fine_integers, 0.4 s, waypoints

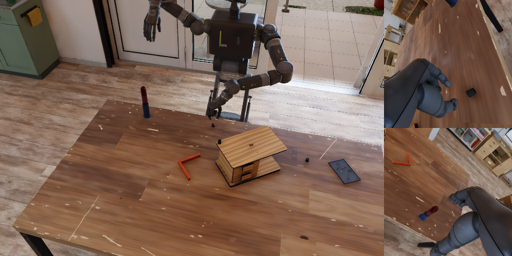R 368 -388 1246, 0 0 -100, 100 0 0, 96, tips 15 -12 123, 21 106 124, 4 106 125, -13 107 122, -28 104 102. L 521 -6 840, 21 8 -97, -34 94 0, 15, tips 15 -26 124, 15 -68 126, 6 -44 74, -10 -40 66, -22 -39 59. Base. Camera 1896 239 2065, -70 -19 -69, -26 97 -1
36811,-38780,124564,-22208,-22200,-51,9600,1494,-1200,12308,2112,10566,12424,394,10619,12530,-1255,10669,12162,-2816,10436,10223,52072,-572,83992,-5013,28734,640,1474,1489,-2602,12435,1459,-6788,12594,643,-4364,7415,-982,-4033,6583,-2158,-3864,5904,0,0,0

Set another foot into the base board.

36770,-38788,124573,-22205,-22195,-52,9600,1493,-1193,12310,2112,10562,12425,393,10616,12531,-1256,10666,12164,-2816,10434,10224,50760,-1019,77362,-3957,24198,1425,1478,1477,-2613,12434,1458,-6787,12591,642,-4367,7428,-981,-4033,6593,-2155,-3864,5913,10,0,0
